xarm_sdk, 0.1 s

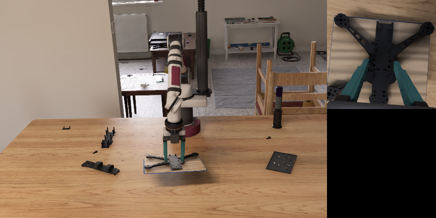R 426 -18 82, -8 -5 -100, -15 99 -4, 53. Camera 1703 94 830, -92 -10 -38, -9 99 -6
arm.set_servo_cartesian([426.0, -18.1, 81.7, -177.8, -4.7, -171.7])
arm.set_gripper_position(560)

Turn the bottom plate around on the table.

arm.set_servo_cartesian([424.9, -18.1, 82.6, -175.9, -5.5, -157.4])
arm.set_gripper_position(462)
